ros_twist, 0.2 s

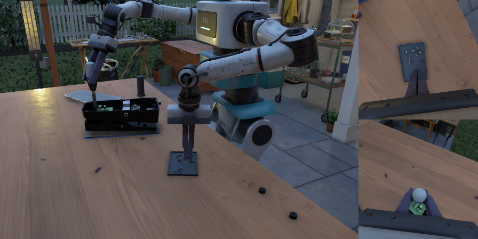R 633 56 991, 45 21 -87, 42 -91 0, 37. L 363 405 806, 2 2 -100, -95 31 -1, 3. Base. Camera 646 1205 1282, -28 -88 -38, -95 30 0

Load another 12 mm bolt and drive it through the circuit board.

right_twist: {linear: {x: 0.000, y: 0.000, z: 0.000}, angular: {x: 0.00, y: 0.00, z: 0.00}}
right_gripper: {position: 0.027}
left_twist: {linear: {x: 0.051, y: -0.041, z: 0.017}, angular: {x: 0.34, y: -0.27, z: -0.41}}
left_gripper: {position: 0.000}
cmd_vel: {linear: {x: 0.000, y: 0.000}, angular: {z: 0.00}}
